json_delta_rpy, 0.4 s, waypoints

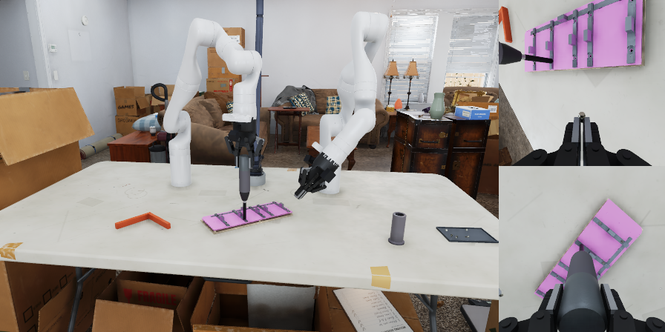R 446 20 228, -1 -1 -100, -26 -97 1, 37. L 420 208 119, 16 -62 -77, -48 63 -61, 2. Camera 1583 190 542, -95 -13 -28, -13 99 0

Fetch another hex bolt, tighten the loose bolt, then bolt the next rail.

{"right": {"position": {"x": 0.0, "y": -0.1, "z": -3.9}, "rotation": {"roll": 0.1, "pitch": -0.1, "yaw": 0.0}, "grip": 0.00}, "left": {"position": {"x": -16.8, "y": -51.0, "z": -15.4}, "rotation": {"roll": -5.6, "pitch": 16.5, "yaw": 18.2}, "grip": 0.00}}
